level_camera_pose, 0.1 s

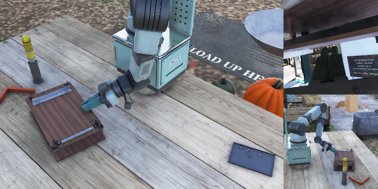R -217 772 824, -88 43 -21, 23 0 -97, 6. Camera 871, -1 66 75, 100 1 0
R446693456412543479523500403006

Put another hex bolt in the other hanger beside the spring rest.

R444691456428567483523500403000
